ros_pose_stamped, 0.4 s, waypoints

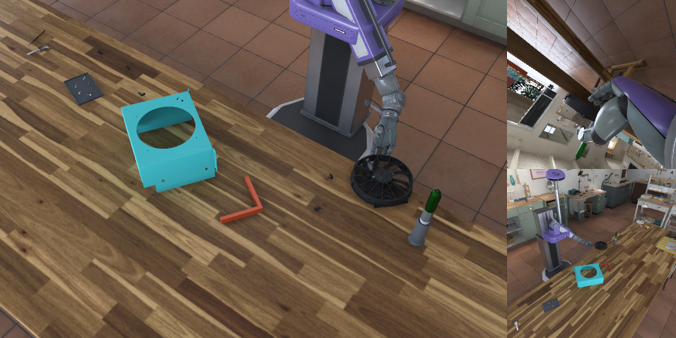R 368 407 17, 85 21 48, 45 19 -88, 54, tips 15 13 122, 21 82 123, 4 82 123, -13 83 120, -28 84 106. Base. Camera 1576 777 1344, -51 -37 -77, -59 81 0
pose: {position: {x: 0.3681, y: 0.4071, z: 0.0169}, orientation: {x: -0.389, y: 0.330, z: -0.505, w: 0.696}}
gripper: {position: 0.0538}
thumb: {thumb_x: 0.0152, thumb_y: 0.0134, thumb_z: 0.1221}
index: {index_x: 0.0209, index_y: 0.0820, index_z: 0.1230}
middle: {middle_x: 0.0041, middle_y: 0.0823, middle_z: 0.1228}
ring: {ring_x: -0.0126, ring_y: 0.0832, ring_z: 0.1199}
little: {little_x: -0.0276, little_y: 0.0839, little_z: 0.1058}
base: {forward: 0.0000, left: 0.0000, turn_left: 0.000}

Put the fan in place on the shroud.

pose: {position: {x: 0.4168, y: 0.4422, z: 0.0138}, orientation: {x: -0.410, y: 0.298, z: -0.509, w: 0.696}}
gripper: {position: 0.0541}
thumb: {thumb_x: 0.0153, thumb_y: 0.0126, thumb_z: 0.1222}
index: {index_x: 0.0209, index_y: 0.0826, index_z: 0.1230}
middle: {middle_x: 0.0041, middle_y: 0.0828, middle_z: 0.1229}
little: {little_x: -0.0275, little_y: 0.0840, little_z: 0.1063}
